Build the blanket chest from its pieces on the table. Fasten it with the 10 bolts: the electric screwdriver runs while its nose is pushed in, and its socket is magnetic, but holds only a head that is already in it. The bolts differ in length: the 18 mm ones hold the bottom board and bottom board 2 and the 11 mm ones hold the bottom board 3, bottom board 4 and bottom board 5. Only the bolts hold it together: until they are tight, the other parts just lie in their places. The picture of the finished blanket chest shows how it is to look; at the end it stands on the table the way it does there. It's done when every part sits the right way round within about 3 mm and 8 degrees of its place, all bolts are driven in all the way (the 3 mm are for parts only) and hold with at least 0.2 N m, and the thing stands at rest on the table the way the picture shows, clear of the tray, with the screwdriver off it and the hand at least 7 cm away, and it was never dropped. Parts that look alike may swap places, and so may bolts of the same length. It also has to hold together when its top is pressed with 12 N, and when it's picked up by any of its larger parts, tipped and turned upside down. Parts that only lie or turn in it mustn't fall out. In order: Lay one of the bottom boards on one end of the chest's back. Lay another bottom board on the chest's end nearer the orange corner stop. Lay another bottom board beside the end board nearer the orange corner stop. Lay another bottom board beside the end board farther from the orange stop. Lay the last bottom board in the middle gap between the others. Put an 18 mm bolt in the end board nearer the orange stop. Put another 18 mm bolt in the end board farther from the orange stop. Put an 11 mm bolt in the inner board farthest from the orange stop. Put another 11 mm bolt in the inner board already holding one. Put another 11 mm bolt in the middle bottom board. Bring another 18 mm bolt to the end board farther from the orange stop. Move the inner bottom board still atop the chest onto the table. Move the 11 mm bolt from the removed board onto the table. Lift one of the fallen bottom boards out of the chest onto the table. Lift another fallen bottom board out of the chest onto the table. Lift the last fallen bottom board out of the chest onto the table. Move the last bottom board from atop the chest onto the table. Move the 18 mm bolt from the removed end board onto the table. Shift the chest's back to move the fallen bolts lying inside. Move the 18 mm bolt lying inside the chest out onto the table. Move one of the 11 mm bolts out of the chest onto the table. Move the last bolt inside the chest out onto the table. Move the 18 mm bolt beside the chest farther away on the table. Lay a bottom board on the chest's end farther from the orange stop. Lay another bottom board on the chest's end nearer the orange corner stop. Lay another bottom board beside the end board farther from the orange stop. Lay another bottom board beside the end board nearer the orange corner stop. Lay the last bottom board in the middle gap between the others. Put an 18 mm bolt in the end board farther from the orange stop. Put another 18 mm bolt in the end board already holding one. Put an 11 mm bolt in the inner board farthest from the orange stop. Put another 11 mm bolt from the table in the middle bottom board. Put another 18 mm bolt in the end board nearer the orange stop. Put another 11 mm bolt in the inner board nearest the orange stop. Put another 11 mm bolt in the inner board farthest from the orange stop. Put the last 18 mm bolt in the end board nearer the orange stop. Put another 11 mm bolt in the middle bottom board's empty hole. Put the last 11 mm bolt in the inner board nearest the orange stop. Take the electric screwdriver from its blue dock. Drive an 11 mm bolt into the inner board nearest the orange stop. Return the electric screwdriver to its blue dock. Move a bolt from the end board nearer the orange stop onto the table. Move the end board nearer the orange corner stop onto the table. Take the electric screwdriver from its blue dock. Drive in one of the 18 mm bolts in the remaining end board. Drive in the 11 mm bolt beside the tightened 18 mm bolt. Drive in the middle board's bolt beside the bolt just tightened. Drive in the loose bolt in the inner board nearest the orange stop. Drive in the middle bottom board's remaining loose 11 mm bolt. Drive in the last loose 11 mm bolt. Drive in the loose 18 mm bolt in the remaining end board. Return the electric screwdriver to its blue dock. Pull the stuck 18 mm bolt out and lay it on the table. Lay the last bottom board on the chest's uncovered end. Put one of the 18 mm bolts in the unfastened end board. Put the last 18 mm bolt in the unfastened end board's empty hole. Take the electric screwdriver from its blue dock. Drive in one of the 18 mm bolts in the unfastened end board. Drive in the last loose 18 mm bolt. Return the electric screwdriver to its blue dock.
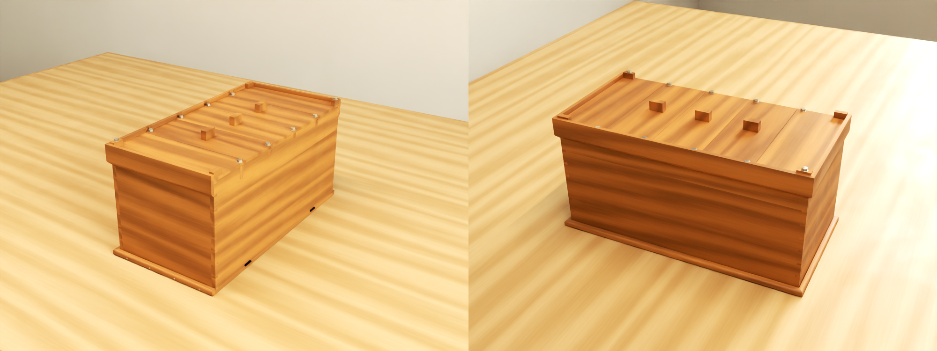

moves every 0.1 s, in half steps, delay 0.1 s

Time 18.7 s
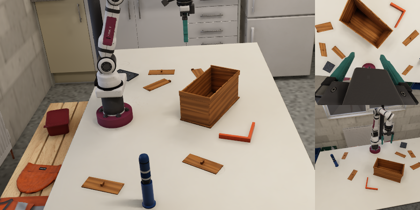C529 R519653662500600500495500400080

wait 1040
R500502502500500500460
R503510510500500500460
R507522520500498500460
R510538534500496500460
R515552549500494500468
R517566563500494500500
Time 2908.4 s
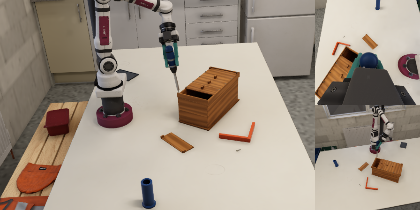C529 R503676640506582443402516513033

R502500502500482500500
R502500500500482500500
R502500500500480502500
R504500500498480502500
R504498502498482502500
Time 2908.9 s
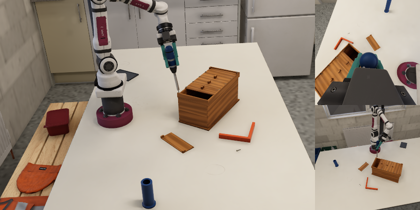C529 R504676640516581443401515493033

R504498502498482502500
R502500502498480500500
R502500502498482500500
R502500502500484502500
R502500500500488502500
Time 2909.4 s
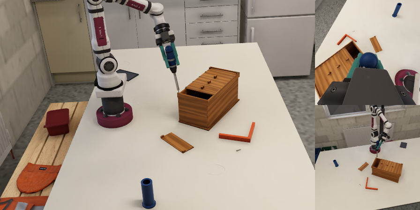C529 R504676640523579444403513479033

R500500502500492500500
hold
R500500500502498500500
hold
hold
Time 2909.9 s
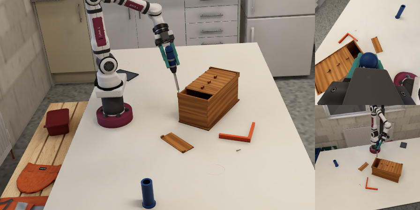C529 R504676640526579445404513473033

R500500502
hold
hold
hold
hold
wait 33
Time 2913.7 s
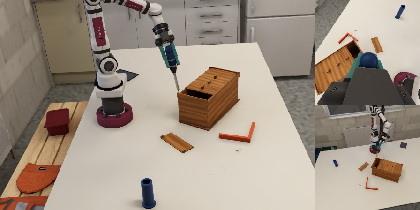C529 R504676640526579445404513473033

hold
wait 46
R500498502502502500500
R498496500502504500500
R498494500502506500500
R498492500
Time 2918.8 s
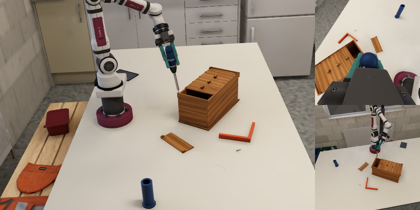C529 R504676640525579445404513475033

R500492502
R500494502
R500494502
hold
hold
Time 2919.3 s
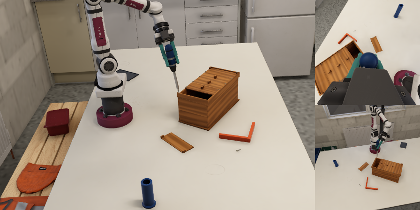C529 R504674641524580445404513477033

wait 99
R498498500500504500500
R498496500502510500500
R496492500504520498500
R494490500504530498500
R492492500506540496500
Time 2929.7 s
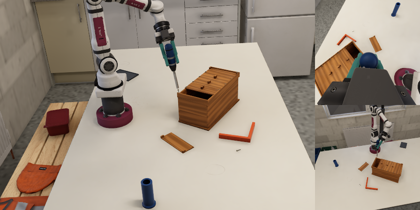C529 R504673641520580444402514484033

R494494500508546496500
R494496500508550496500
R494498502506550496500
R492500502506550496500
R492500502508550496500
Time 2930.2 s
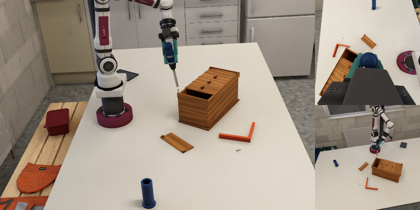C529 R502672641498584446406517530033

R492500502508550496500
R494500504508550496500
R496502506508550496500
R496502506508550494500
R496500504506550494500
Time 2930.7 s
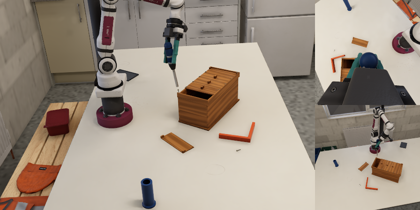C529 R501672642480588457427516566033

R496500504506550496500
R498498504508550496500
R498498506508550496500
R498498506508550496500
R498500506506550496500
